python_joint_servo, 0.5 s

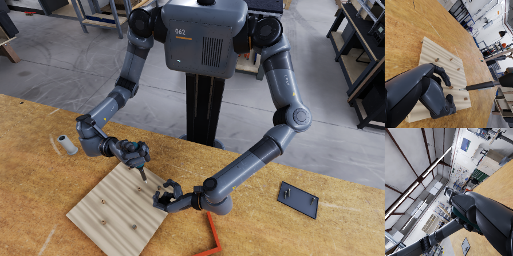R joints 11 22 -4 102 121 -69 19, 494 -51 1094, -52 83 22, 86 50 11, 0, tips 69 94 79, 24 45 85, 6 40 80, -12 35 73. L joints 44 38 -60 76 128 -43 22, 537 -32 873, -53 -83 -17, -79 41 46, 10, tips 17 -28 108, 26 -65 109, 6 -44 75, -13 -40 67. Torso joints 706. Base. Camera 780 136 1542, -63 -15 -76, -25 97 2
right.servo_j([0.196, 0.377, -0.061, 1.775, 2.115, -1.207, 0.330])
right.gripper.move(0.000)
right.move_thumb(0.069, 0.094, 0.079)
right.move_index(0.024, 0.045, 0.085)
right.move_middle(0.006, 0.040, 0.080)
right.move_ring(-0.012, 0.035, 0.073)
left.servo_j([0.765, 0.661, -1.044, 1.322, 2.241, -0.751, 0.382])
left.gripper.move(0.010)
left.move_thumb(0.017, -0.028, 0.108)
left.move_index(0.026, -0.065, 0.109)
left.move_middle(0.006, -0.044, 0.075)
left.move_ring(-0.013, -0.040, 0.067)
torso.move(0.706)
base.move(0.000, 0.000, 0.000)

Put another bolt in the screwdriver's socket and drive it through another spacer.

right.servo_j([0.212, 0.388, -0.011, 1.634, 2.154, -1.320, 0.246])
right.move_thumb(0.066, 0.095, 0.079)
right.move_index(0.024, 0.045, 0.080)
right.move_middle(0.006, 0.041, 0.074)
right.move_ring(-0.013, 0.037, 0.068)
left.servo_j([0.972, 0.525, -1.128, 1.146, 2.068, -0.868, 0.335])
left.move_index(0.025, -0.065, 0.109)
left.move_middle(0.006, -0.044, 0.074)
